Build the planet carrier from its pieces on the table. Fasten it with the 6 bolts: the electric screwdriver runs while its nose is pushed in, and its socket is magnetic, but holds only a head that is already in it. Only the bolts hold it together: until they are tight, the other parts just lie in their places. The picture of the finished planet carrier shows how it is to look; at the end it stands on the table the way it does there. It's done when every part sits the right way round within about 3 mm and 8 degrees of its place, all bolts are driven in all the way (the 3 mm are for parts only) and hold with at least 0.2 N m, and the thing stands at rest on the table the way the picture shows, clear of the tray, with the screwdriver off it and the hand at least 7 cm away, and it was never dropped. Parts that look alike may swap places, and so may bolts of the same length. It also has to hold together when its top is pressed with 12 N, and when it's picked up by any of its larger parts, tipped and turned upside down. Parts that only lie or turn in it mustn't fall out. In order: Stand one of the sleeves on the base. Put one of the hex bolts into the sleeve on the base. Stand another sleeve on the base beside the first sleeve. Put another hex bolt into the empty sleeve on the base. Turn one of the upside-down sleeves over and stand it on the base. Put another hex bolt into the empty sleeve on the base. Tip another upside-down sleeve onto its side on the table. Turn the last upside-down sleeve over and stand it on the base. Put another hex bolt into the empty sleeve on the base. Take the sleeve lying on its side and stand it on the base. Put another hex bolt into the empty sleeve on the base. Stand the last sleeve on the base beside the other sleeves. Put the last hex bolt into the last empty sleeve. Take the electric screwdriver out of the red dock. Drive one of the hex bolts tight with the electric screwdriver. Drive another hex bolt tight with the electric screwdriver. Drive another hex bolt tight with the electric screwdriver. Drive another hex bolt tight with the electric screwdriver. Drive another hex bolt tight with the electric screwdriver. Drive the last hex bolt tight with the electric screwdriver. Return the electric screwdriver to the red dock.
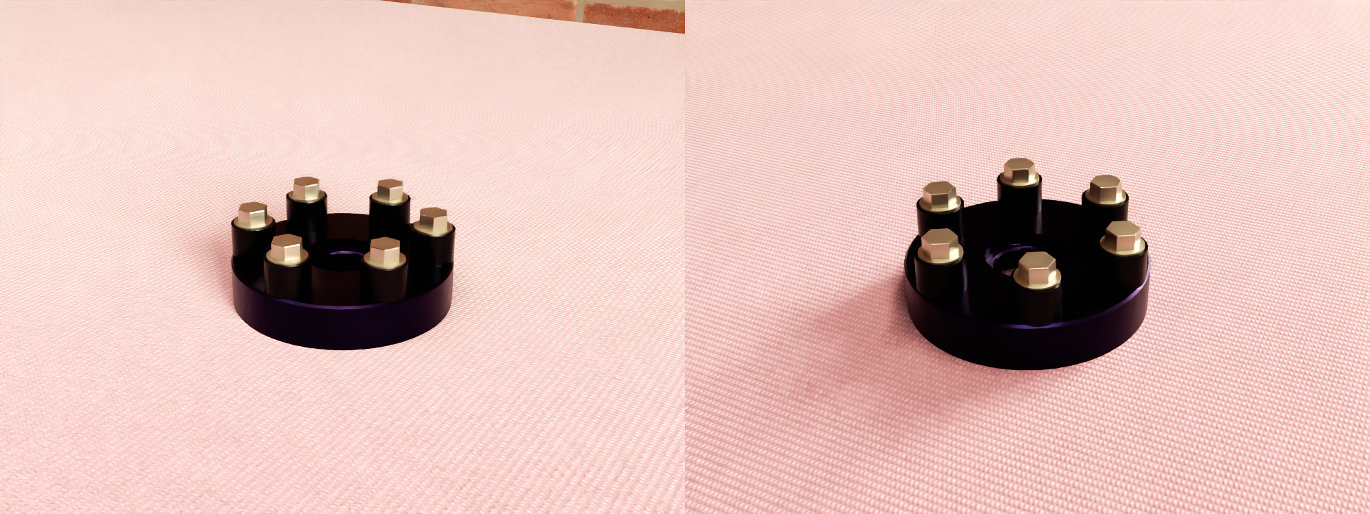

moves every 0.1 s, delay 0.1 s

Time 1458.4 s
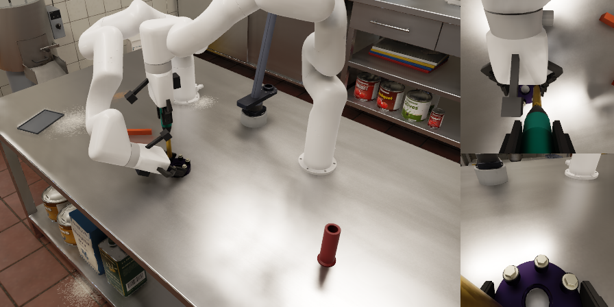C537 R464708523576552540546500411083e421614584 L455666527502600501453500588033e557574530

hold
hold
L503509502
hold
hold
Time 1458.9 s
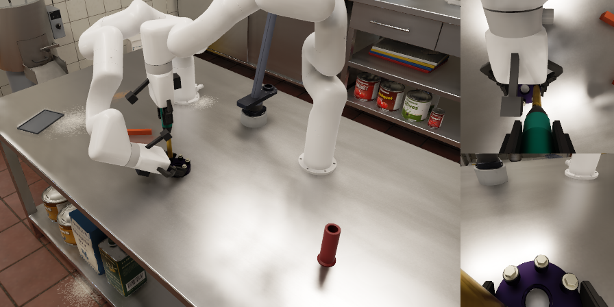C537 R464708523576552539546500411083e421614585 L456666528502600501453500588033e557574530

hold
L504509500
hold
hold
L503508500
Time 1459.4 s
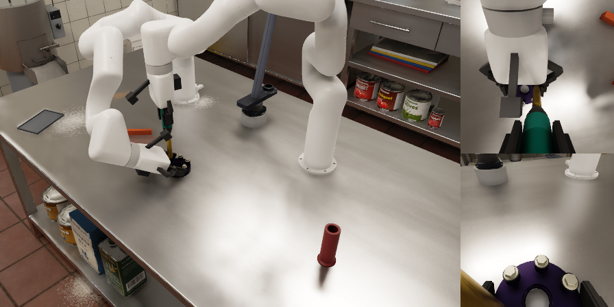C537 R464708523576552539546500411083e421614585 L456667528502600501453500588033e557574530

L503509500
hold
L504509500
hold
hold
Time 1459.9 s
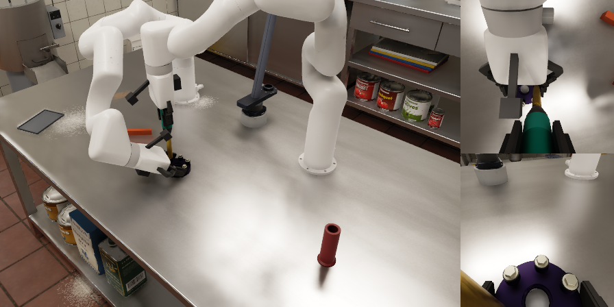C537 R464708523576552540546500411083e421614585 L456667528502600501453500588033e557574530

L504509500
hold
hold
L504509500
hold
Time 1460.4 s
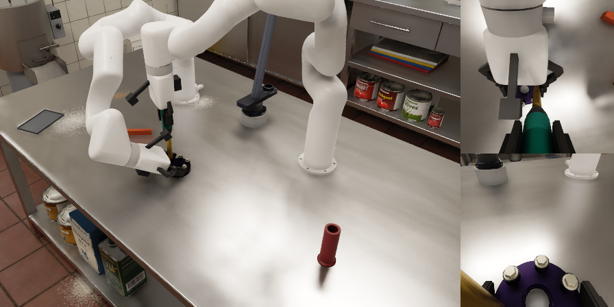C537 R464708523576552539546500411083e421614585 L456667528502600501453500588033e557574530

hold
L504509500
hold
hold
hold
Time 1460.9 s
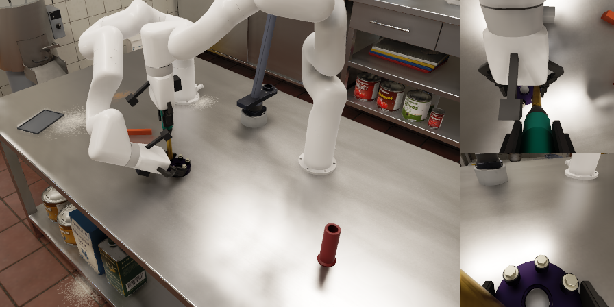C537 R464708523576551539546501411083e421614585 L456668527502600502452499588033e556574530

hold
hold
hold
hold
hold
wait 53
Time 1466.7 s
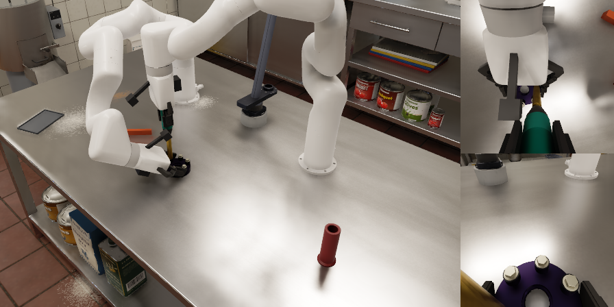C537 R464708523576552539546501411083e421614585 L456668528502600501453500588033e556574530

hold
hold
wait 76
L502506500
R500501500 L499503500
R499502500 L498500500
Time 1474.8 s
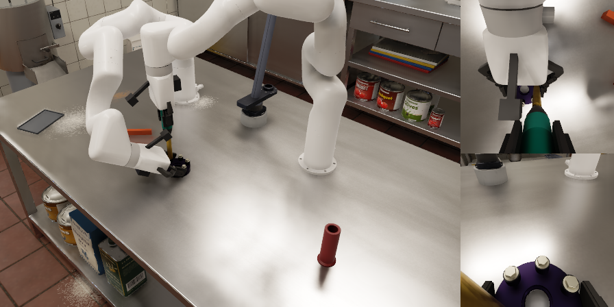C537 R464708523576551539546500411083e421614585 L456668528503600502453500588033e556574530

L499498500
L500496500
L500494500
L500490500
L499488500
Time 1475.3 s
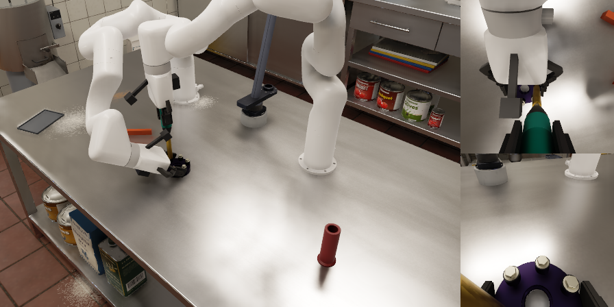C537 R464708523576551540546500411083e421614584 L455666528503600502453500588033e555574530

L500487500
L500484500
L500477499
L502473498
R499501500 L504470497
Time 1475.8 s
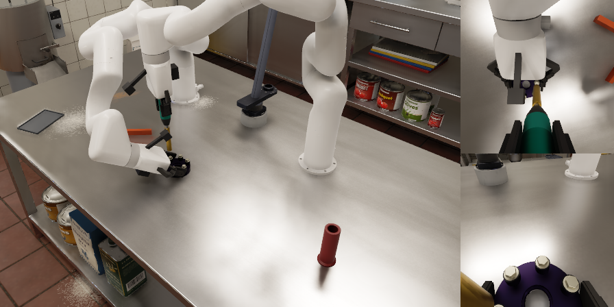C537 R464708523576551540546500411083e421614584 L456657527504600501453500588033e557574530

R499500500 L504467497
R499499500 L507463496
R499499500500500500514 L510456496500499499500
L515450493
L522450491500498499500
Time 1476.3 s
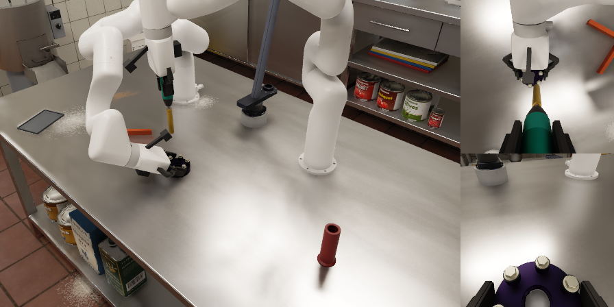C537 R464708523576551540546500411084e421614584 L460635525504600501452501588033e564572532

L530455486
L537463482500498500500
R497498498 L543473477500497500500
R491494495 L548481474500496499500e537500512
R483488491 L551488474501496499500
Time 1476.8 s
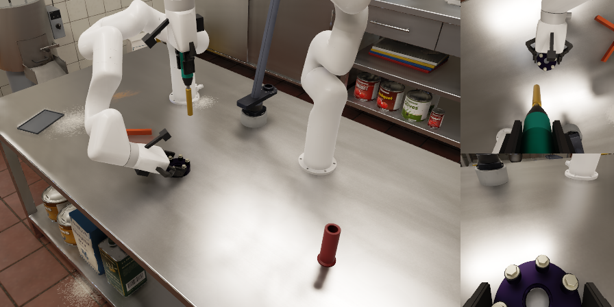C537 R463707522576551540546500411089e421614584 L478619517503600501449501586033e577571534

R478482489500500501500 L550493475500496499500
R474473487498500504500 L550496474500496499500
R470465485496500508500 L550497473500497500500
R471462485494500511500 L549498470500496500500
R476464488494500512500 L549500468500496499500
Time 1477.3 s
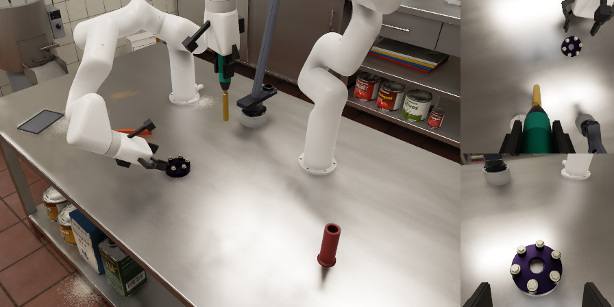C537 R450694515572559537546500411089e421612586 L504616504503600502443500582033e596574542

R483469491494500512500 L548502466500496499500
R487475493495500511500 L544504465500497500500
R491482496497500508500 L541505464500497500500
R494489497498500505500 L539505462500496500500
R496494498499500503500 L537506459500496500500
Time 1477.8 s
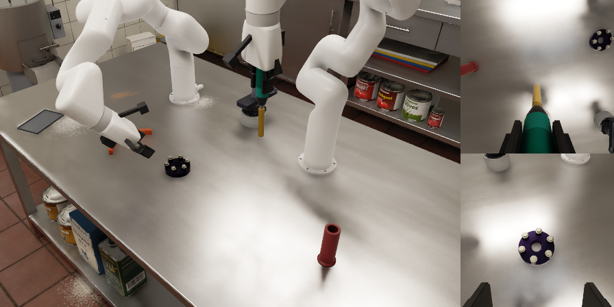C537 R442681511560574531545500411089e424602591 L528618487503600503438500578033e606578547

L535509458500496499500
L533510457500496499500
L531509456499496500500
L530510455499496500500e494496491
L529512455499497500500
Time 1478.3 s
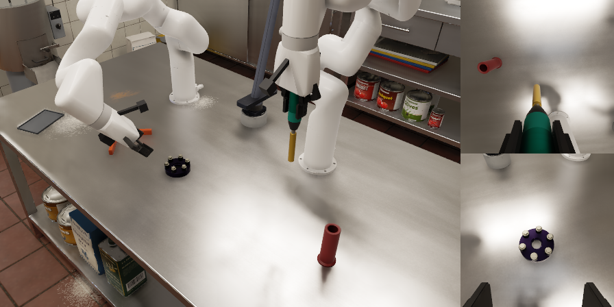C537 R442680511559575530545500411089e425601591 L546623465503600503432500574033e606578547

L529514454500497500500
L529514452500496500500
L527516454499496500500
L526518457499497500500
L522519464499497500500
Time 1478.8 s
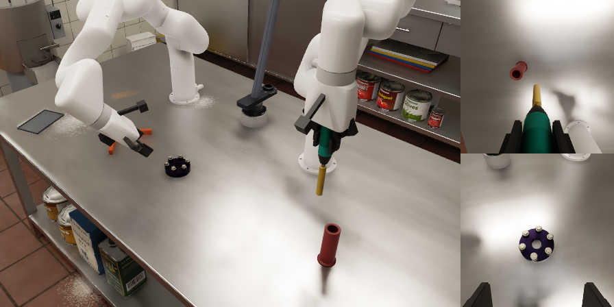C537 R442680511559575530545500411089e425601591 L561631441503600504428499569033e599574539

L517521470
L510522480499499500500
L504524489
L501526495
L499529498
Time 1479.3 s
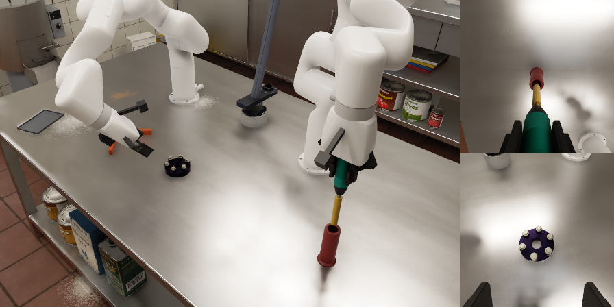C537 R442680511559575530545500411089e425601591 L568643430503600503426500567033e591572532

L499529499500499500500
L499529500
L499530501
L499530501
L500528501
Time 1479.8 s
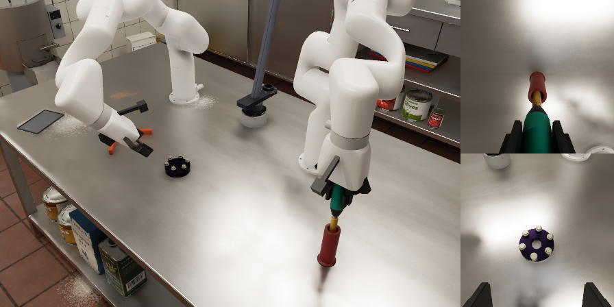C537 R442680511559575530545500411089e425601591 L568659430503600504426500567033e588572529

L501528501
L501524501
L500517500
L500510499
L499508500500500500515
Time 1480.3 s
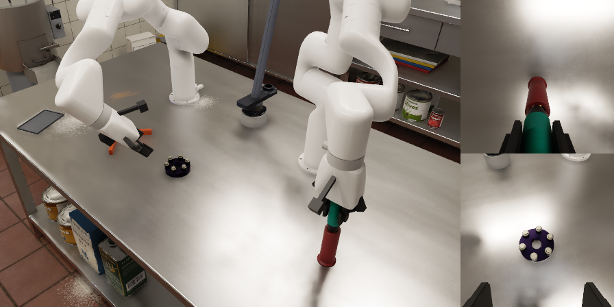C537 R442680511559575530545500411089e425601591 L568671430503600504425500567033e584572526

L499506499499500500514
L498503498
hold
hold
hold
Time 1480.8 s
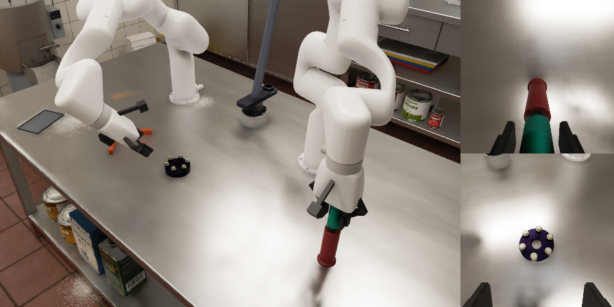C537 R442680511559575530545500411089e425601591 L568673430503600503425500567047e583572525

hold
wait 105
L500499500
L500493500
L500484499
L499475499
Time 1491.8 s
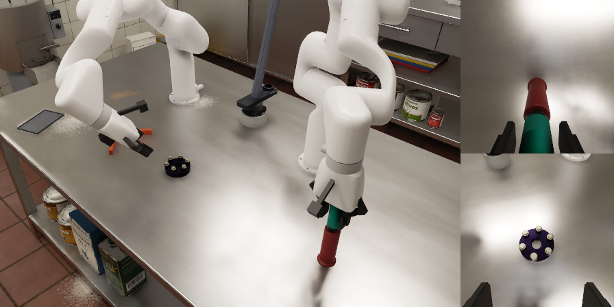C537 R442680511559575530545500411089e425601591 L568672430503600503425500567047e584572526

L498471500
L498465499
L500465499e511501506
L501468500
L502475501
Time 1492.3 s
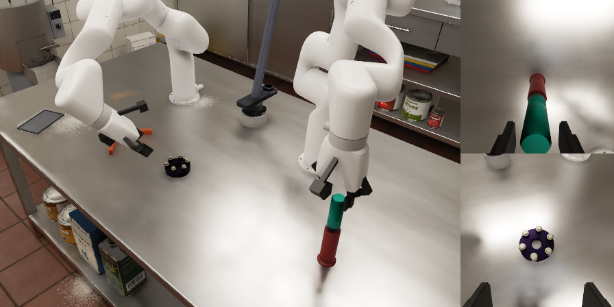C537 R442680511559575530545500411089e425601591 L567656429503600502425500567047e589572530

L501482500
L501489500
L500495500
hold
hold
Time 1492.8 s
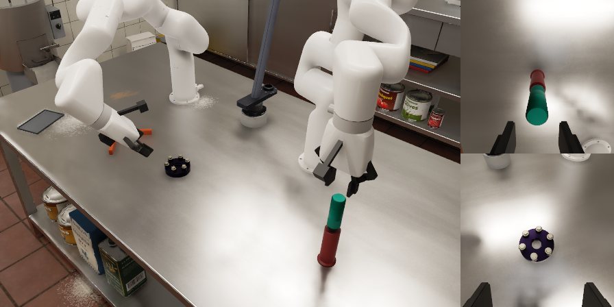C537 R442680511559575530545500411089e425601591 L568648430503600503425500567047e591572531

hold
hold
hold
hold
hold
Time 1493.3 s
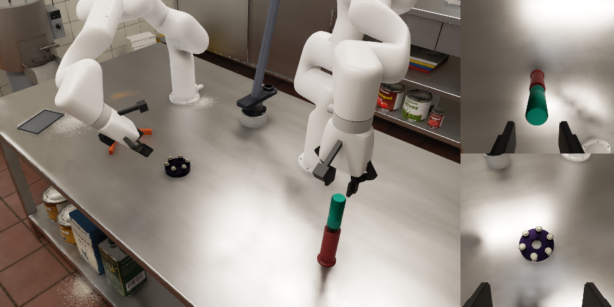C537 R442680511559575530545500411089e425601591 L568648430503600503425500567047e591572531

hold
hold
hold
hold
hold
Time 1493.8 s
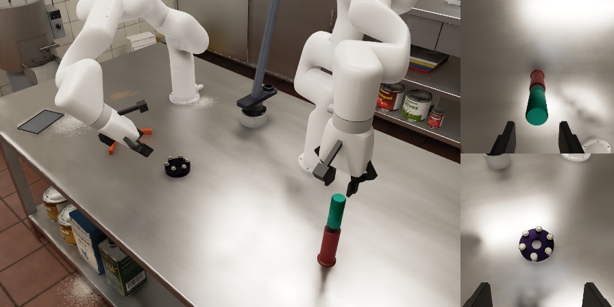C537 R442680511559575530545500411089e425601591 L568648430503600503425500567047e591572531

done
